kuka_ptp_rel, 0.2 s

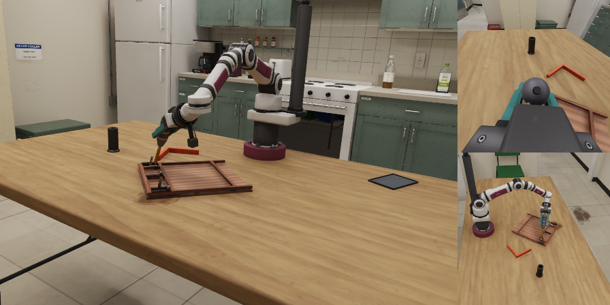R joints -6 64 60 -87 112 95, 460 -137 139, -29 -81 -51, -94 33 0, 35. Camera 1334 661 406, -82 -51 -26, -54 84 5

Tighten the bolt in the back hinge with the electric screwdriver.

GRIP(25.4)
